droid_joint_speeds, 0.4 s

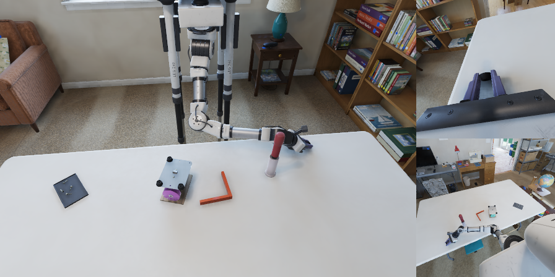R joints 16 46 -85 92 -95 46 -46, 597 482 16, -19 85 -50, 98 22 -1, 24. Torso joints 650. Base. Camera 1388 -73 851, -72 6 -69, 9 100 -1

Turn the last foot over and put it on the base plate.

[0.25, 0.09, -0.15, 0.34, -0.30, 0.09, 0.45, 1.00, 0.000, 0.000, 0.000, 0.000]
